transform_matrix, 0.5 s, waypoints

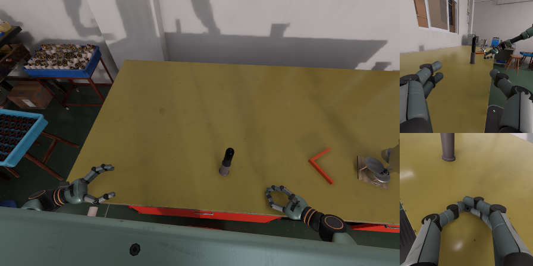R 346 -273 24, 60 59 -54, 78 -60 20, 3, tips 0 -11 145, 12 2 144, -12 15 147. L 295 363 142, 42 -91 3, -91 -42 0, 89, tips 0 54 146, 12 -53 147, -12 -52 147. Base. Camera 120 7 799, 54 5 -84, 10 -100 0
right matrix: 0.204 0.775 0.598 0.346 0.541 -0.598 0.591 -0.273 0.816 0.203 -0.541 0.024; gripper: 0.003; thumb: 0.000 -0.011 0.145; index: 0.012 0.002 0.144; middle: -0.012 0.015 0.147
left matrix: -0.012 -0.910 0.415 0.295 0.023 -0.415 -0.909 0.363 1.000 -0.001 0.026 0.142; gripper: 0.089; thumb: 0.000 0.054 0.146; index: 0.012 -0.053 0.147; middle: -0.012 -0.052 0.147
base: 0.000 0.000 0.000

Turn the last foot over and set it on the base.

right matrix: 0.087 0.734 0.673 0.346 0.382 -0.649 0.658 -0.275 0.920 0.200 -0.337 0.020; gripper: 0.000; thumb: 0.000 -0.004 0.142; index: 0.012 0.002 0.143; middle: -0.012 0.004 0.143
left matrix: -0.011 -0.910 0.415 0.295 0.023 -0.415 -0.910 0.363 1.000 0.000 0.026 0.141; gripper: 0.090; middle: -0.012 -0.053 0.147
